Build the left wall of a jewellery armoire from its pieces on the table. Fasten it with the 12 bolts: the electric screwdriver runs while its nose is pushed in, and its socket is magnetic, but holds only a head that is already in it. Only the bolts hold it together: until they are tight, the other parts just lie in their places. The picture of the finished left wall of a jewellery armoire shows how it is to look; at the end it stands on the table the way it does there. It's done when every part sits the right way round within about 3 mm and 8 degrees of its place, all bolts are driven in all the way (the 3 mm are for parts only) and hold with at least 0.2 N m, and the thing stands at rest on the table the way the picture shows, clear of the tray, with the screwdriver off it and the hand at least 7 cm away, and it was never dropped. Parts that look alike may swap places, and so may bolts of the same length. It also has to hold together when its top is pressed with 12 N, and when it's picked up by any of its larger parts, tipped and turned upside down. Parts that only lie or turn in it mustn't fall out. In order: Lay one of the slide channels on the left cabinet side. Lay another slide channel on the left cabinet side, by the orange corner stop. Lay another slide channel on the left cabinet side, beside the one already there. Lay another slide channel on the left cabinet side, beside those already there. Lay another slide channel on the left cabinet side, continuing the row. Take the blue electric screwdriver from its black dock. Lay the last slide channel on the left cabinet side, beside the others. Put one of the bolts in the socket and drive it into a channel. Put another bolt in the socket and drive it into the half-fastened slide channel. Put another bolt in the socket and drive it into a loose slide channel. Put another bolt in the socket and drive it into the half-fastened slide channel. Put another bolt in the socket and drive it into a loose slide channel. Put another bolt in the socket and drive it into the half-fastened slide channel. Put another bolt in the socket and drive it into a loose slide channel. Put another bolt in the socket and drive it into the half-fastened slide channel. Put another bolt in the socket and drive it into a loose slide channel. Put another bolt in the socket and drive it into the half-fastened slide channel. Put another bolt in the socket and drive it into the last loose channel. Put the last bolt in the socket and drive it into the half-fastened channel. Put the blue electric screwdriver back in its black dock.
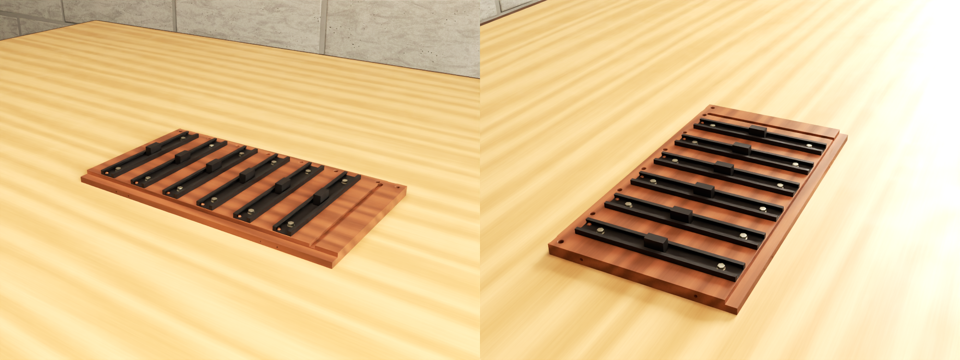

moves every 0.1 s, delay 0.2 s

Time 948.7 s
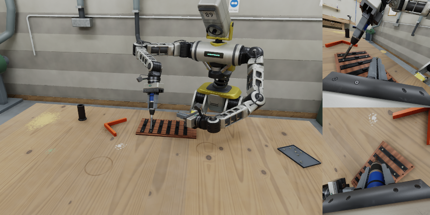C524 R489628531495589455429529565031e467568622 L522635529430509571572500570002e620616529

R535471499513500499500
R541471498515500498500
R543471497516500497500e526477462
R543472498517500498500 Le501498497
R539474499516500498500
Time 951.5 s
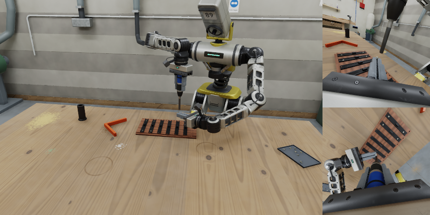C524 R524602530501600500430501572031e489551593 L522635529430509571572500570002e620616528

R497505498
R498506499
R498505499
R499505500
R500504500
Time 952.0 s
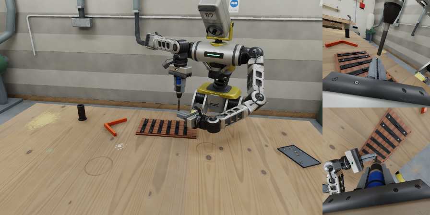C524 R523604529501600500430501572031e488553592 L522635529430509571572500570002e620616528

R500504500
R500504500 L500499500
R500504500
R500505500
R500505500
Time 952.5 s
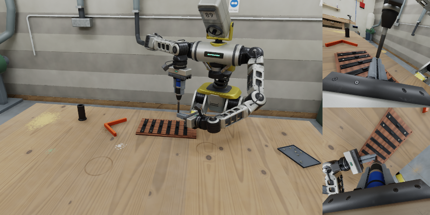C524 R523607529501600499430501572031e488554592 L523636529430510571571500570002e620616528

hold
R500504501 L499497501503500503500
L498497502505500505500
L498498502505500505500
hold
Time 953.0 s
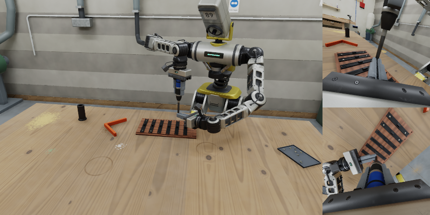C524 R523607529501600499430501572031e488554592 L522636529430508571571500570002e620616529

R501501500500500500500
R501499500
R501498500
R501497500
L500499500
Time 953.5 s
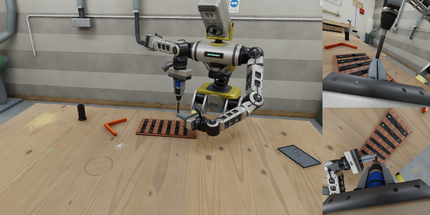C524 R523607529500600500430500572031e488554592 L522636529430503572572500570001e618617530

hold
hold
hold
hold
hold
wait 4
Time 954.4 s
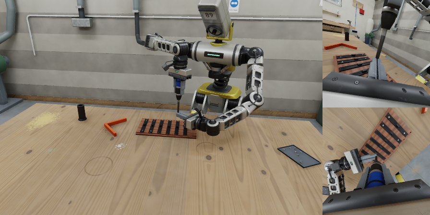C524 R523607529500600500430500572031e488554592 L522635529430502572572500570001e618617530

hold
hold
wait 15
L500500500500500500514
L500500500500500500507
hold
